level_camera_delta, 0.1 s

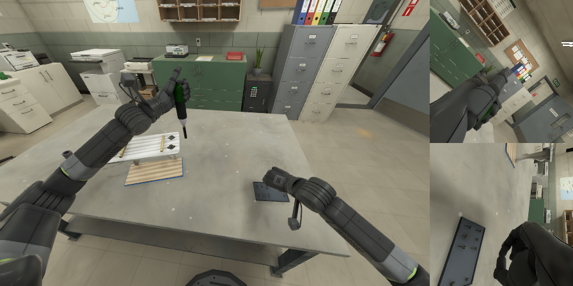R 250 522 348, 39 77 51, -83 6 55, 0, tips 18 40 106, 19 53 107, 6 43 68, -10 41 61, -21 40 55. L -68 173 496, 97 -6 24, 25 11 -96, 0, tips 65 -95 80, 22 -44 80, 5 -41 79, -11 -38 77, -29 -46 78. Base. Head 7 38. Camera 1378, 0 65 76, 100 1 0

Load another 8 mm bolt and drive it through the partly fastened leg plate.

R497493495514519485501t500501499i500499499m500500500l501500499 L551499469500514501501t498499500i500500495m500499494r500499496l500500499 B500500500
